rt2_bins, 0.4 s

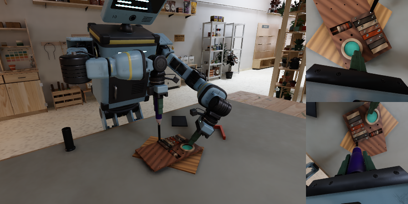R 421 -30 193, 1 1 -100, 98 -19 1, 35. L 533 72 44, -34 -41 -84, -76 64 0, 0. Base. Camera 1022 -445 472, -80 51 -31, 55 83 -3

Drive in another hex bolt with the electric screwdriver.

0 128 128 127 128 128 128 208 128 128 128 128 128 128 255 128 128 128
